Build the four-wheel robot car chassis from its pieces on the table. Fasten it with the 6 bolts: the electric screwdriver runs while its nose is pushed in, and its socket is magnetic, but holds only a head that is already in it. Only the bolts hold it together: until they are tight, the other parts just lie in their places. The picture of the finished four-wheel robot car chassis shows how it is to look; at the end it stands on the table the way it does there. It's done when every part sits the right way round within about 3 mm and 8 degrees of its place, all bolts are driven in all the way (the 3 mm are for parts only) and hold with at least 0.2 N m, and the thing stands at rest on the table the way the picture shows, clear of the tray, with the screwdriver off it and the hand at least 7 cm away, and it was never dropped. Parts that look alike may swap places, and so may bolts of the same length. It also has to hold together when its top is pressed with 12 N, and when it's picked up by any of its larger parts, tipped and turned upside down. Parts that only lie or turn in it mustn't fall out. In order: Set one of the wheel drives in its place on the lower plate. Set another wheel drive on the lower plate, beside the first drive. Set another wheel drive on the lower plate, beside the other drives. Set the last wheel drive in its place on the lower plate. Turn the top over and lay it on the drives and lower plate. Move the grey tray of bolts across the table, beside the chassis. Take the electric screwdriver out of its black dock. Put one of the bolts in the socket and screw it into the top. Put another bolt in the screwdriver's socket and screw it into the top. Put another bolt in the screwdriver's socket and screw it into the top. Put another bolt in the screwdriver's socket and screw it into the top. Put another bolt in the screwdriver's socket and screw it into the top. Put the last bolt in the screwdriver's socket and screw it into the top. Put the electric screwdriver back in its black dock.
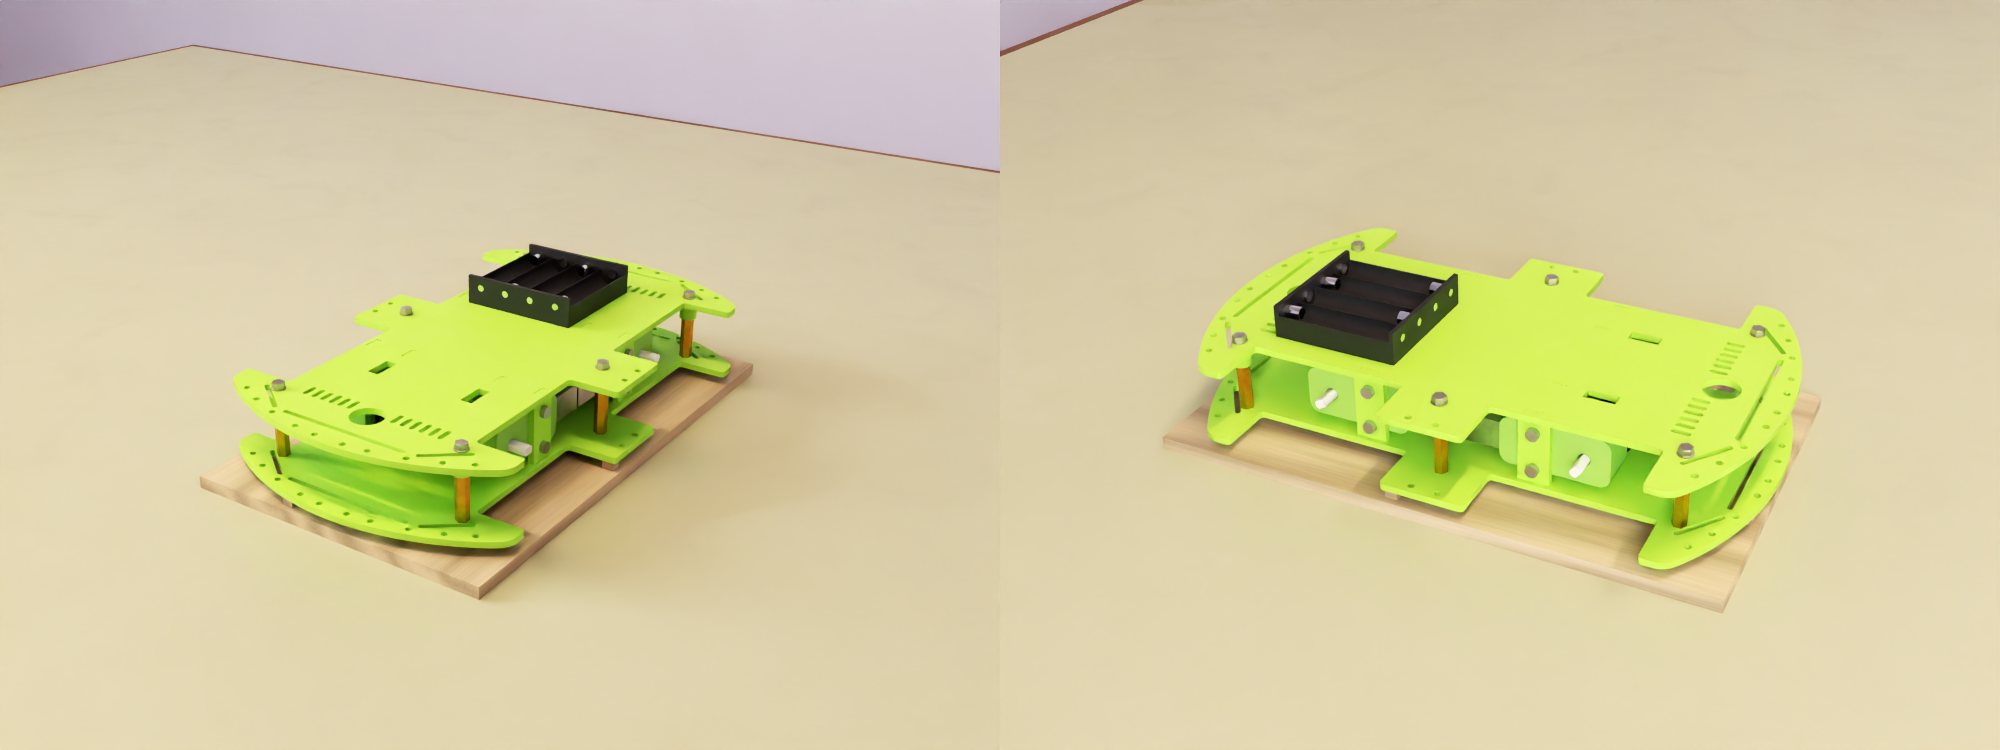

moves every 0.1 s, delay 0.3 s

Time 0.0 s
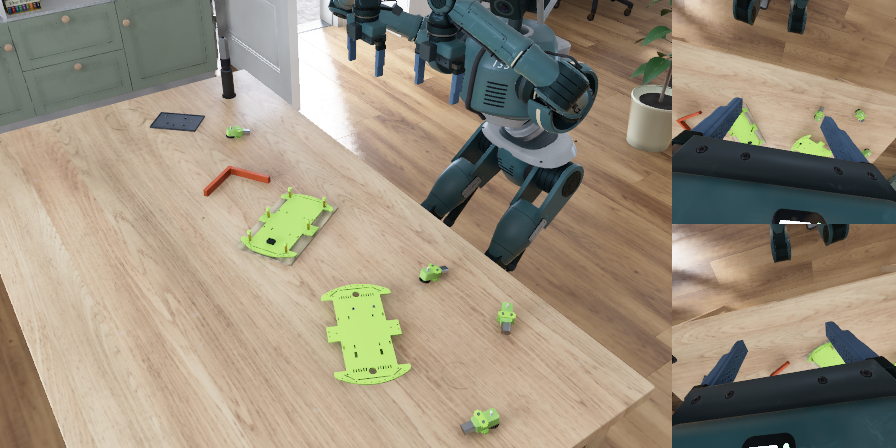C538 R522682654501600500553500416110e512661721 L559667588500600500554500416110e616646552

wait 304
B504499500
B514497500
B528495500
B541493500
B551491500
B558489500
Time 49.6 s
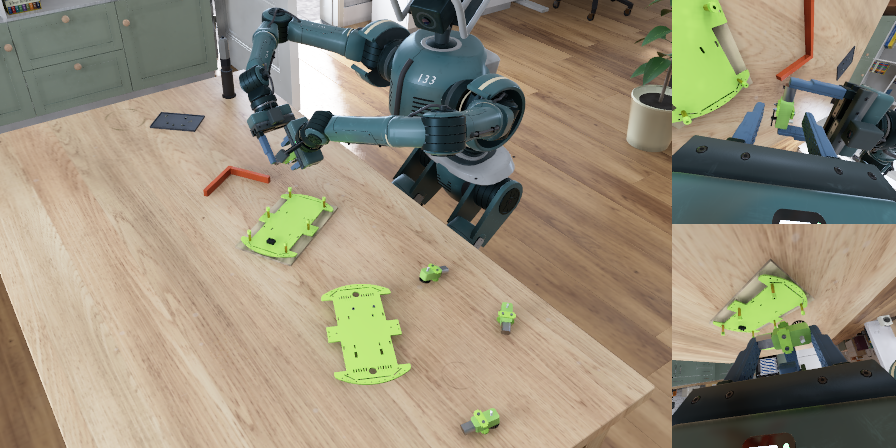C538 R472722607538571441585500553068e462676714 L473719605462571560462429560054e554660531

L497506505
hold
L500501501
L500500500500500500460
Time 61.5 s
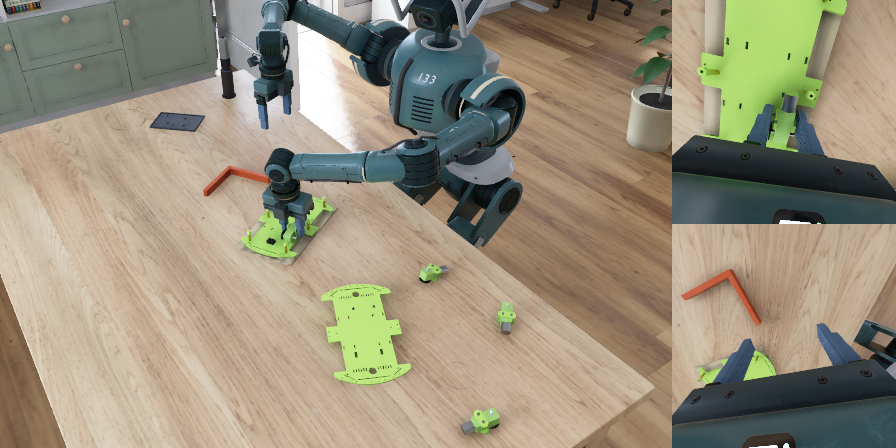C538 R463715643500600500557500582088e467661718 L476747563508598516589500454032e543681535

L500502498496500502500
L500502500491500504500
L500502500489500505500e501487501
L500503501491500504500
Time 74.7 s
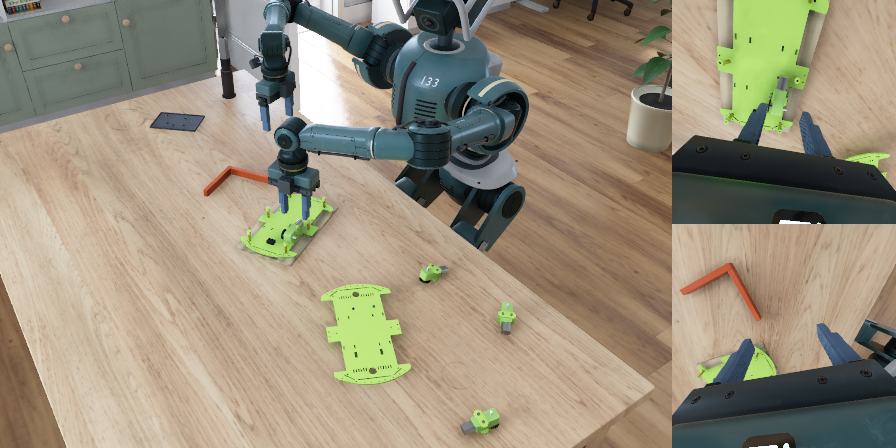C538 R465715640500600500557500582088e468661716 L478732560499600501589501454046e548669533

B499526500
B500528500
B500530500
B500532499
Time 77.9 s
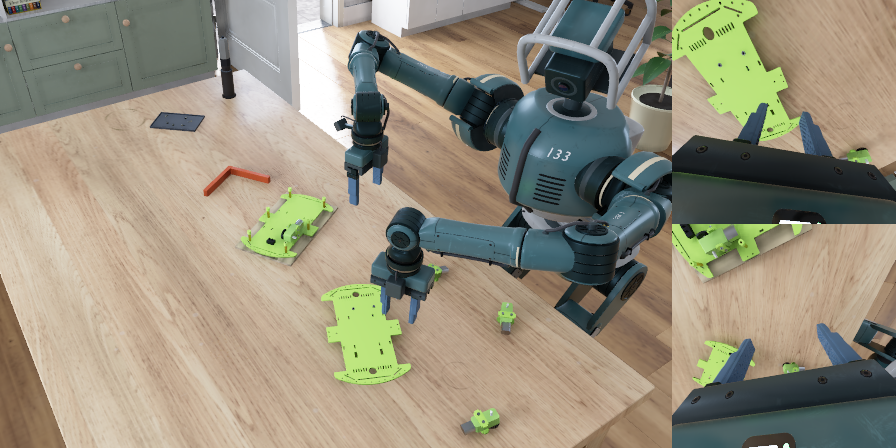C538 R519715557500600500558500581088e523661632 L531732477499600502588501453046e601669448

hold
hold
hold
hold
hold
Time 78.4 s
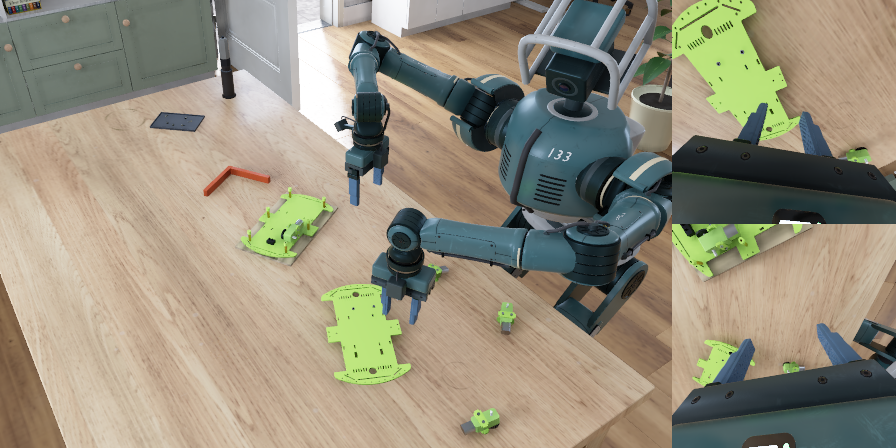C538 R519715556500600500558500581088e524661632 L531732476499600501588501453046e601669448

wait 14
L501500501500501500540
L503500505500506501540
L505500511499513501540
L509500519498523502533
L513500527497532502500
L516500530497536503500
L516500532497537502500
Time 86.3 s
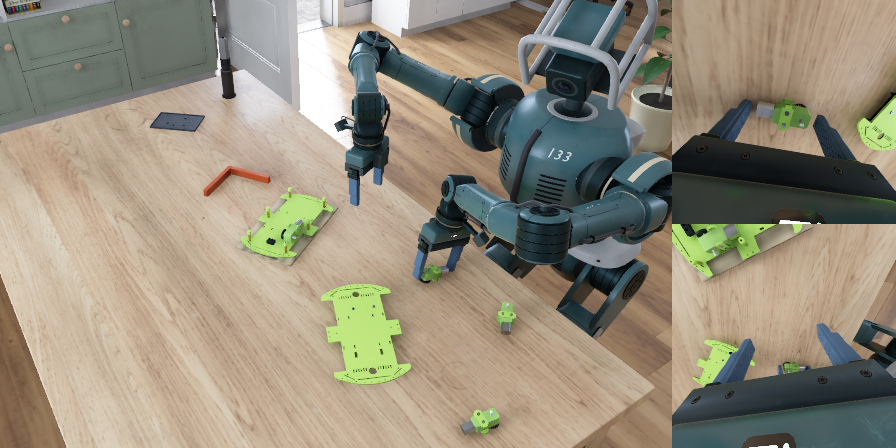C538 R519715556500600500558500581088e524661632 L556749527482598490415480452084e587671464

L500500500500500500490
L500500500500500500490
L500500500500500500490
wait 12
R500500500500500500466 L500499500
R500500499499498499500 L500494500
R500500497498496499500 L500487500
R500499495496493498500 L499479500501497500500
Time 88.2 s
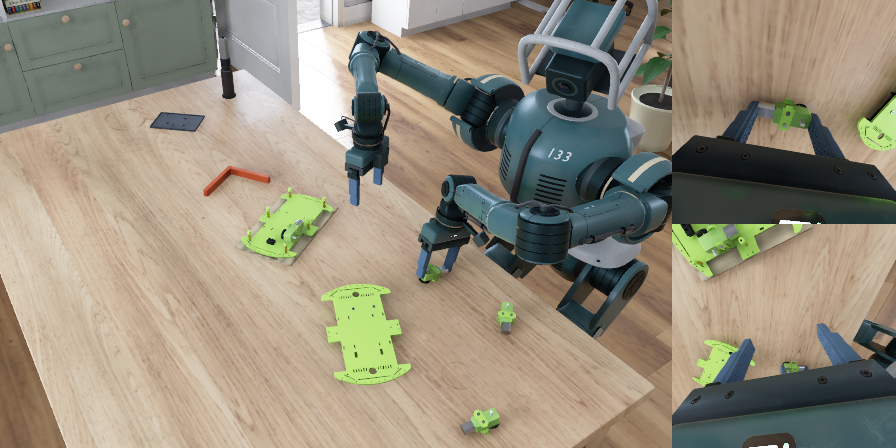C538 R519715556500600500558500581088e524661632 L556749527482598490415480452068e587671464

R500499492493489497500 L497473499503493501500
R500498490491486496500 L495476499507485503500
R501498489491485496500 L492484498510476504500
R501498489491486496500 L490491498513471504500
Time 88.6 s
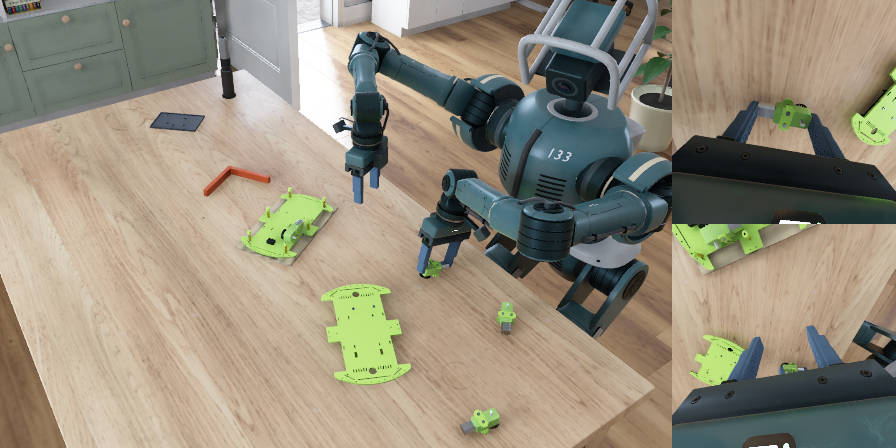C538 R520715555502600497553501585057e524662632 L556744527482598490415480451068e588669463

R500498489490486497500 L489494499515468503500e509503487
R500498489490486497500 L489495498516468503500
R500497490489486498500 L488495498516468502500
R500497490489486498500 L488495498516468501500
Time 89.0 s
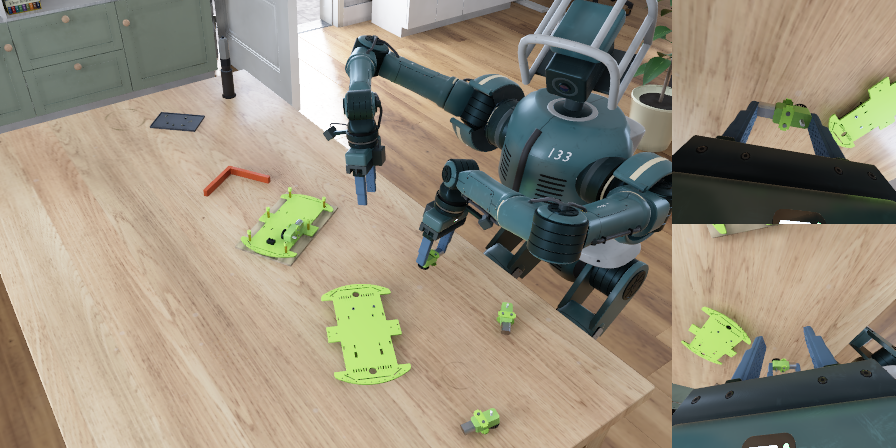C538 R520714551509598485535511593054e523665633 L553736526480598498436485424068e592668458

R500497490489486499500 L488494498517467499500
R500498490489486499500 L489494498517468498500
R500498489488486499500 L489494499517468498500
R500498490488487500500 L488493499517469497500
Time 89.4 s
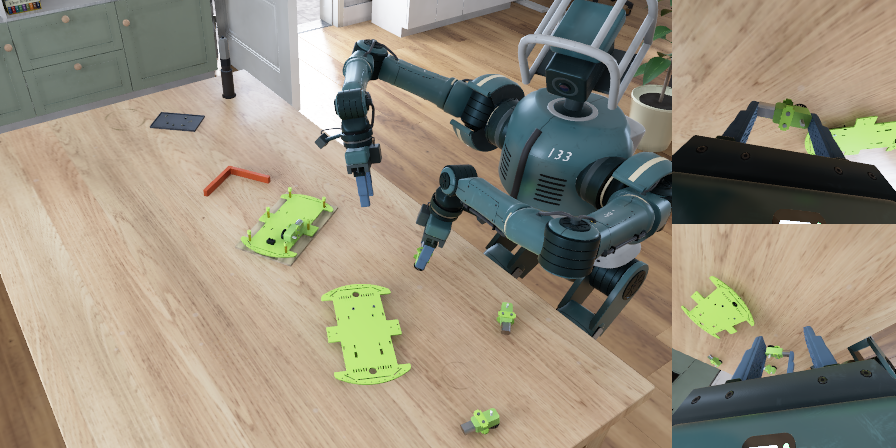C538 R520713546517595472515525596054e523668635 L548734525475596510479505402068e595670453

R500498490488487501500 L488493498518469496500
R500497490488487501500 L488494497519469494500e508507492
R500497490488488501500e500505501 L489495498519470493500
R500497490487488501500 L489494498519470492500
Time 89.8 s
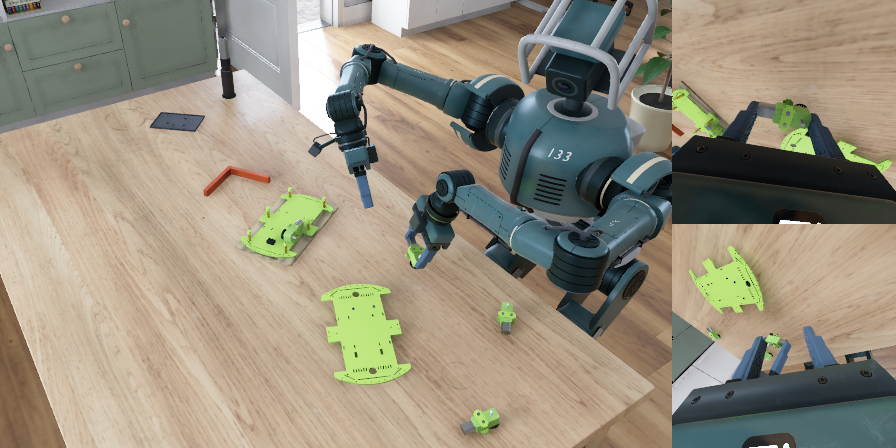C538 R519712542524589461496541591054e523672636 L543731525472593522526530408068e598674449

R500497489487488501500 L489494499519470492500
R500498490487489502500 L489494498519471491500
R500498490487489503500 L489494498520472490500
R501499490489491502500 L490493498520472489500
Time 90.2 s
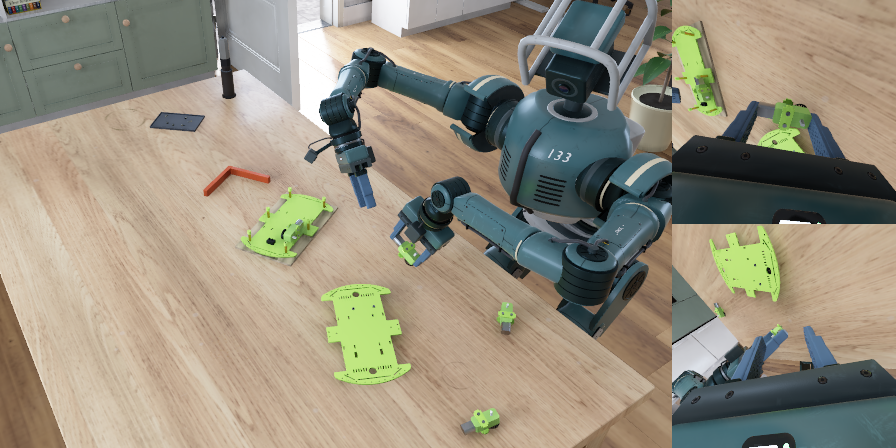C538 R519710538530581450479556580054e523674636 L538729524469589534566546440068e601678446

R503503490492494501500 L489494498520472488500
R505507489495496501500 L489494498521473487500
R507511489 L490494498521474486500
R507512489 L490493497520476485500
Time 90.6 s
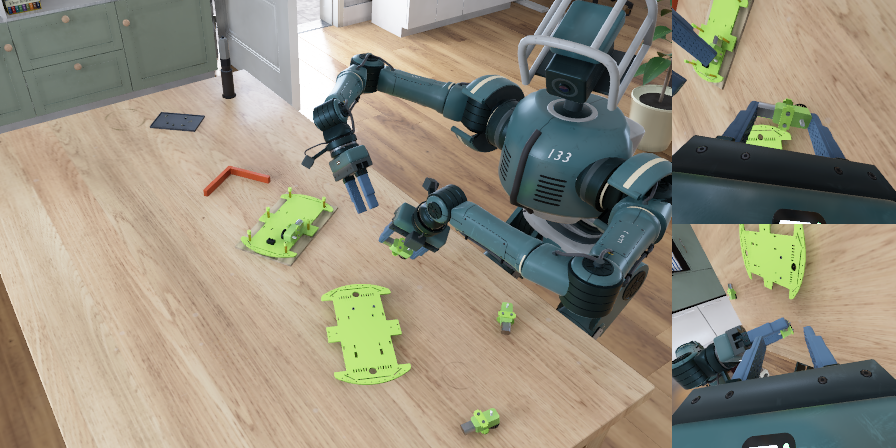C538 R519710533536573442465568564054e522678636 L534726523465583544589544487068e604682443

R507512491 L489493497520477485500
R506510492 L491495498517481488500
R504507494 L494497499512486491500
R502504497 L497497500506493495500
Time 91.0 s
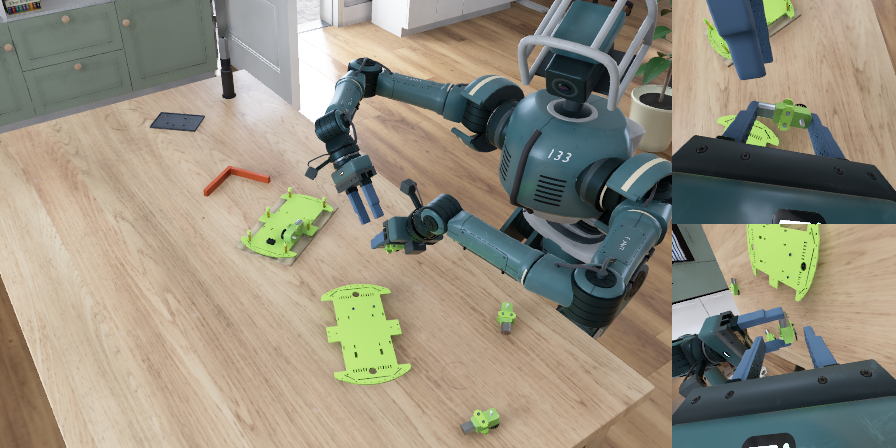C538 R522714529538571440462571560054e521680633 L529724522463576554592521533068e605686442

hold
L500500500500500500500
hold
hold
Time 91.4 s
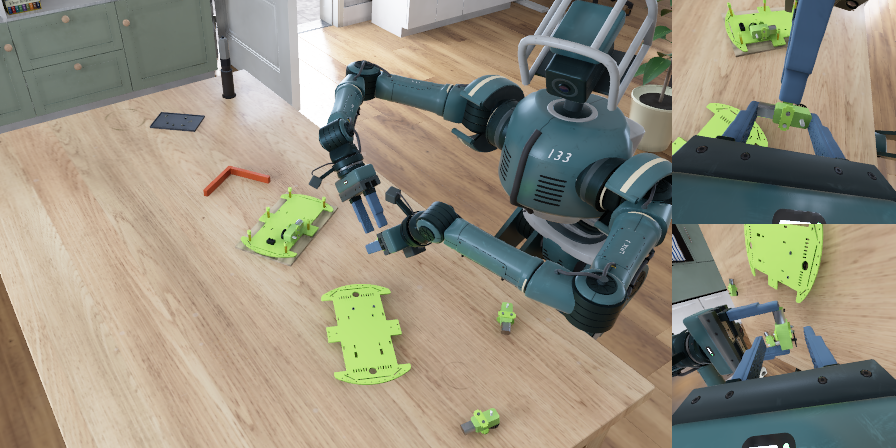C538 R523717526538571440462571560054e520680632 L526722521462571560584500554068e606689442

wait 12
R503503497
R506508493
R509513489
R510515486499500501500
R508513488
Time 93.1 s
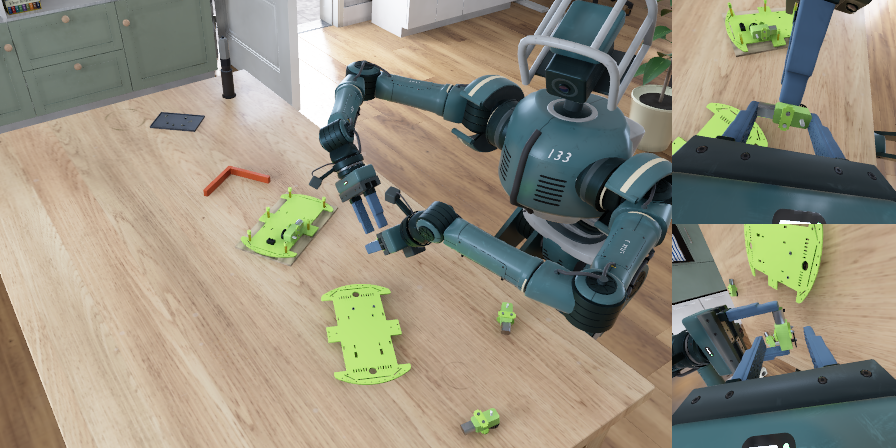C538 R524717526538571440462571560054e520680631 L526722521462571560584500554068e606689442

R505510493
R502505497
R501501499
hold
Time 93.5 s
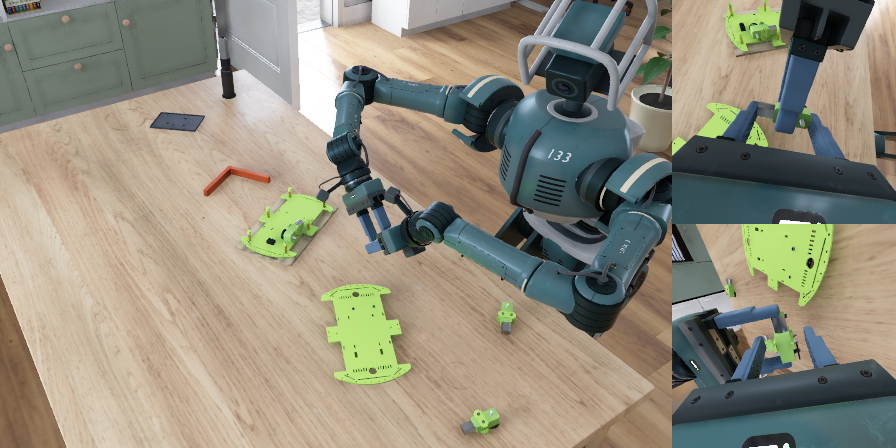C538 R527723520537571440462571559054e518682628 L526722521462571560584500554068e606689442

R500500500500500500460
R500500500500500500460
R500500500500500500460
R500500500500500500460
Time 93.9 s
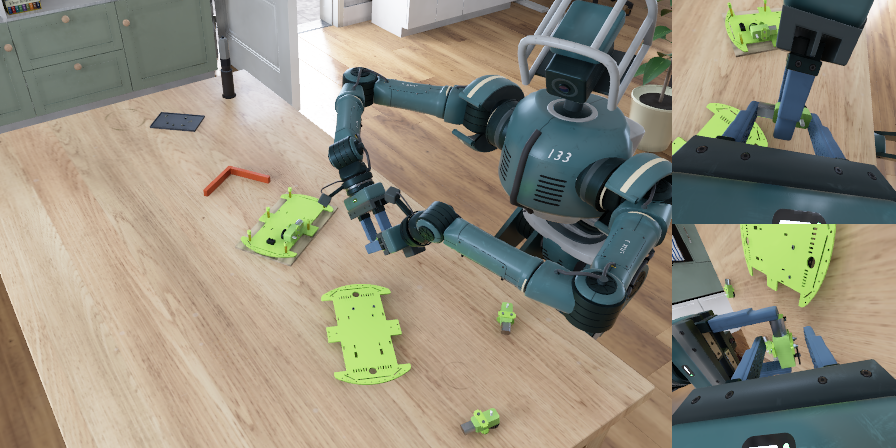C538 R528724520537570439462571559054e518683627 L526722521462571560584500554068e606689442

R500500500500500500465
hold
hold
hold
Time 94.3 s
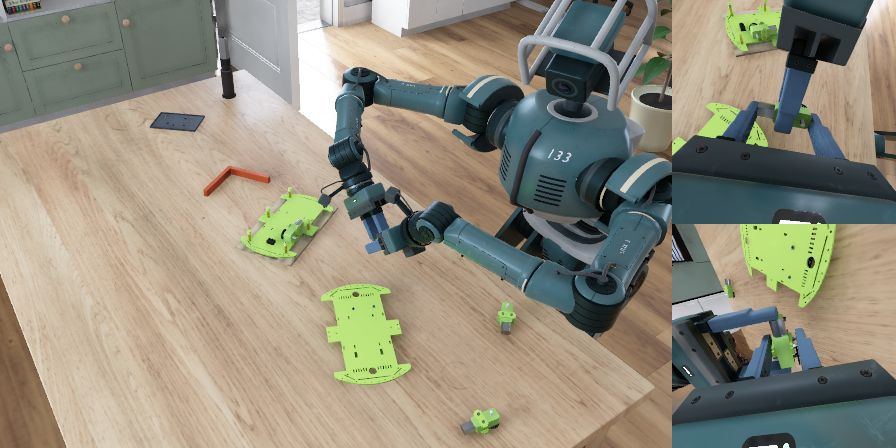C538 R528724520537570440462571559032e518683627 L526722521462571560584500554068e606689442

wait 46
L500500500500500500520
hold
hold
hold
hold
R500499501 L502497497
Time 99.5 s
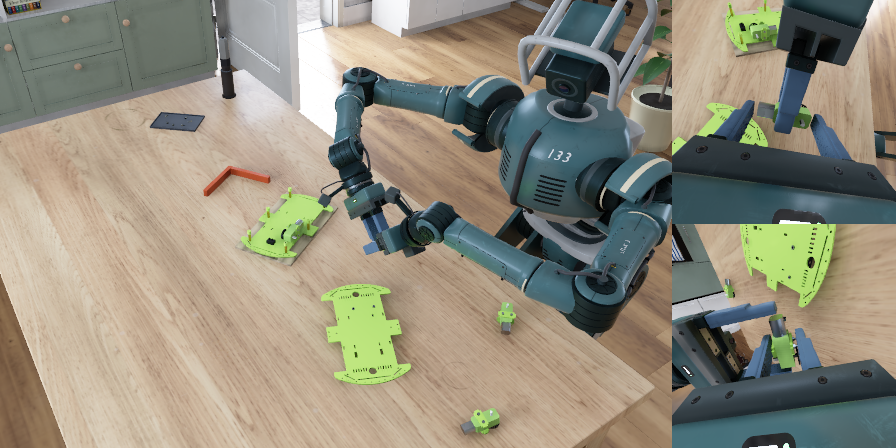C538 R528724520537570439462571559032e518683627 L526722521462571560584500554084e606689442

R499498501 L505492493e507493495
R498497502501501500500 L511486486500499499500
R497496504501501499500 L518481479500498497500
R492498509505505497500 L528487476499496492500
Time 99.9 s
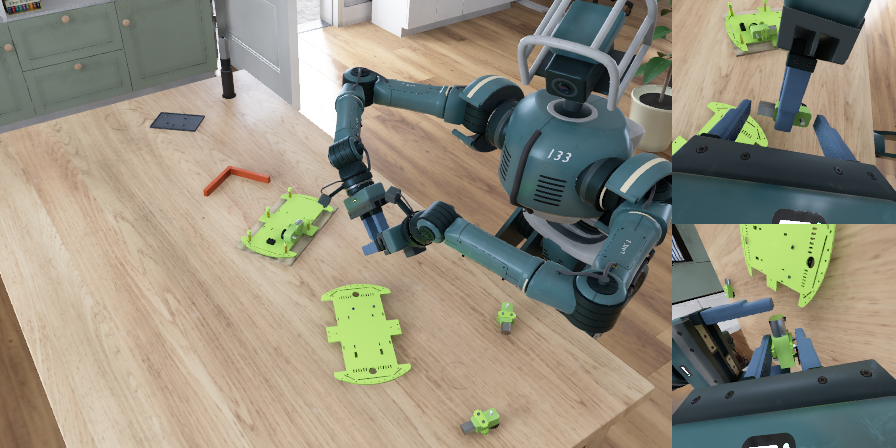C538 R528724520537570440462571559032e518683627 L527721520462571560584500554088e606688441

R485500513510511493500 L536498477497493487500
R478503516516517490500 L542509479496489482500
R474505518520521488500 L545515480495487480500
R471505520522525488500 L548519479495486479500
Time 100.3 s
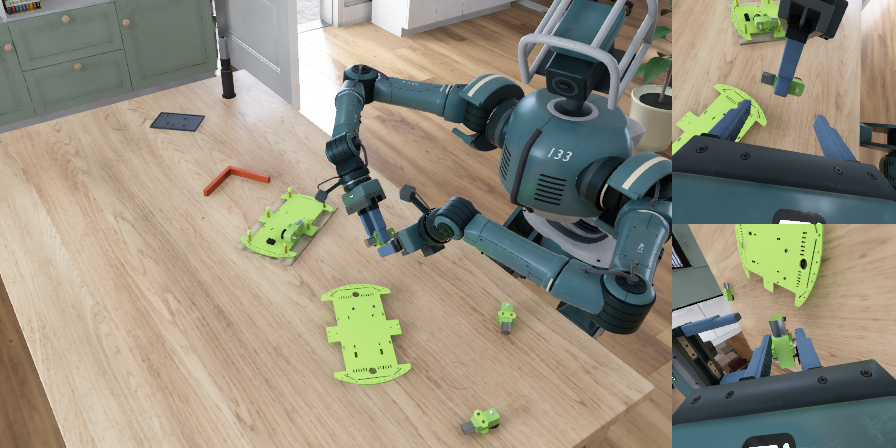C538 R525723523536572441468569565032e518681628 L536715512465574557581494558088e614684437

R471505521522526489500e500486496 L548519478494486479500
R470506521522527490500 L549519478493485480500
R471506522522528491500 L549519479491484481500
R471507522521529492500 L549518479491484481500e524492496
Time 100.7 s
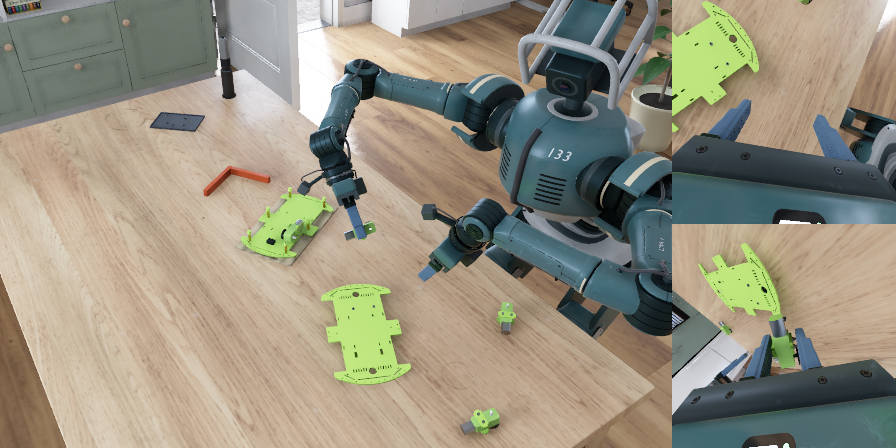C538 R514725531533581452504549587032e519678629 L555722502478586545565478573088e625680432

R470506521521529493500 L548517479490484482500
R469507520521531494500e499489489 L543519481491486485500
R468507521521533496500 L535522483492488488500
R468507521520533498500 L522520489494492492500
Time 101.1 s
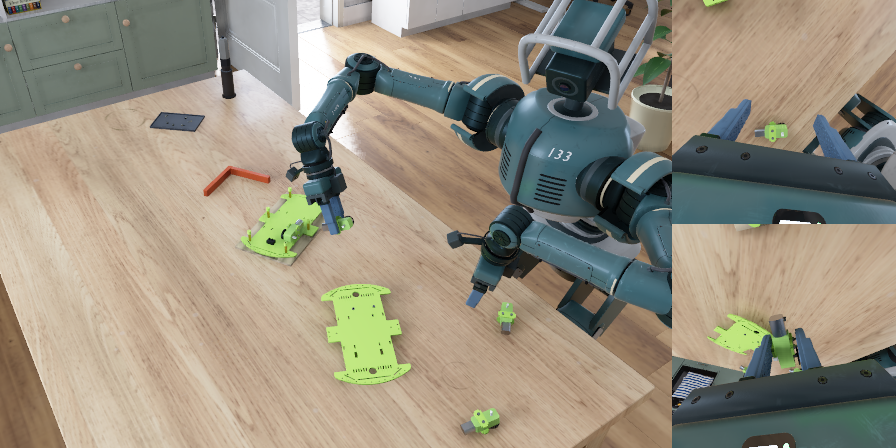C538 R502728540528590466546518587032e519673627 L576729493493595531539474588088e636677429

R468507522518532499500 L510515495
R469507522517532500500 L503509499499499498500
R469507522517532501500 L501504500
R469506521517532503500
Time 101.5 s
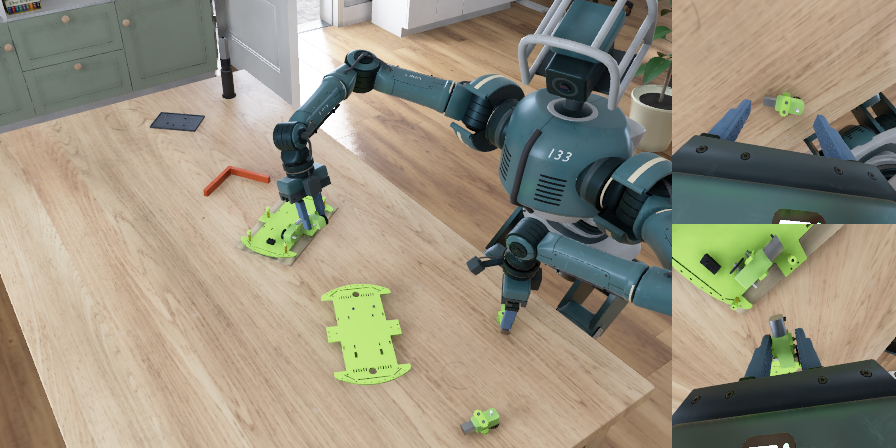C538 R488731549522596483582492556032e518669622 L588737487504598520522480595088e643677428

R470506521516532504500
R471505521515532505500
R470505522515533506500
R474508520513529507500
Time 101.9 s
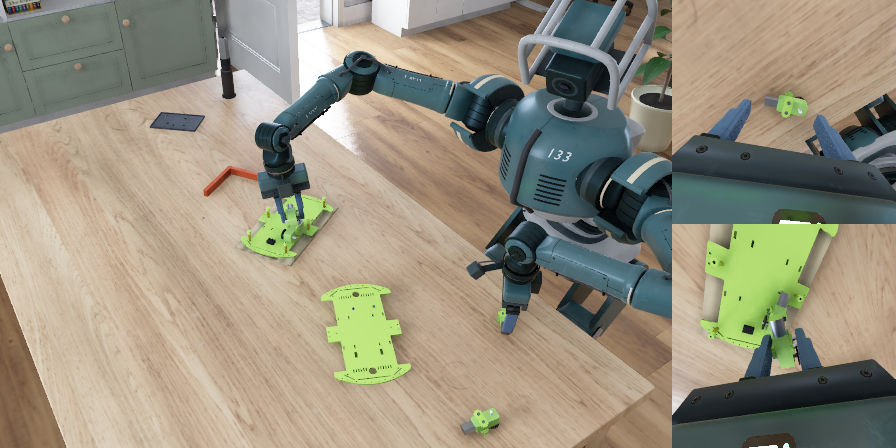C538 R475734559515599498598485509032e517668616 L589739487505598520521480596088e643678427

R480512515510523507500
R487517509506515505500
R493523505503507502500
R498522502
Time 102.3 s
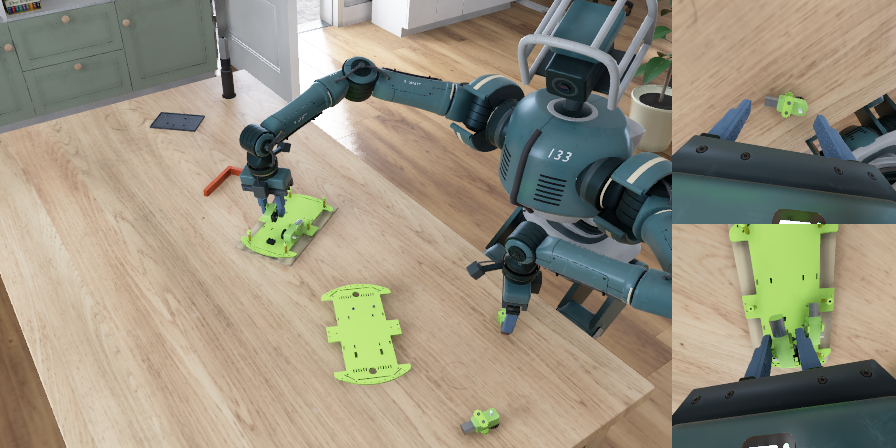C538 R464737568510599513593495463032e516668609 L589739487505598520521480596088e643678427

R500516500
R500508499
hold
R500500500
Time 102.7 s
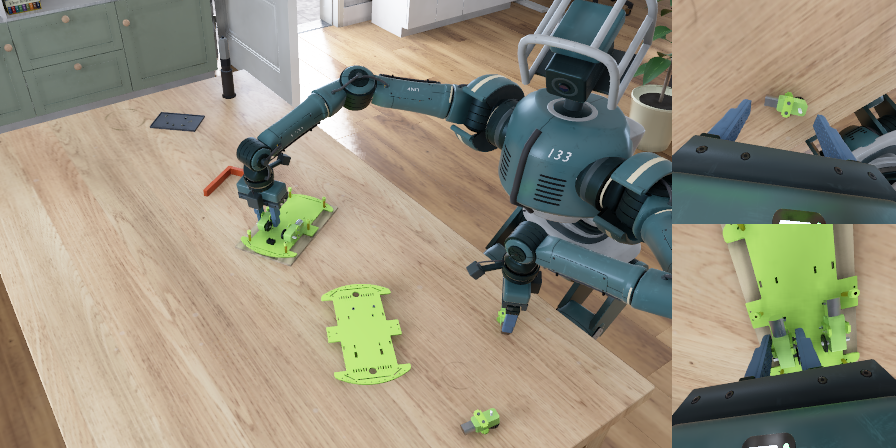C538 R461746570508598516589500454032e515673606 L589739487505598520521480596088e643678427

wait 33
R499501500
R499503501
R500503502
R501502503
